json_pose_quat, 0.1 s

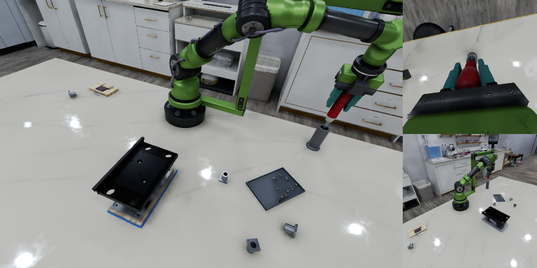R -47 509 186, -25 -1 -97, 0 100 -1, 38. Camera 607 294 500, -70 -25 -67, -38 92 6
{"arm": {"position": [-0.047, 0.509, 0.186], "rotation": [0.125, 0.000, -0.992, 0.005], "gripper": 0.038}}

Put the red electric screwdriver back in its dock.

{"arm": {"position": [-0.047, 0.508, 0.183], "rotation": [0.126, 0.000, -0.992, 0.004], "gripper": 0.000}}
